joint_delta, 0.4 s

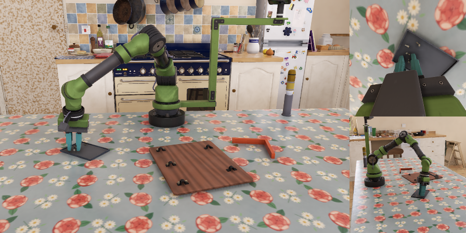R joints 10 54 -49 92 -132 -63 -53, 298 -350 20, -20 -13 -97, -8 99 -11, 20. Camera 1259 -83 433, -95 9 -31, 9 100 1

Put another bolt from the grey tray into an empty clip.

R501501502500501498499493
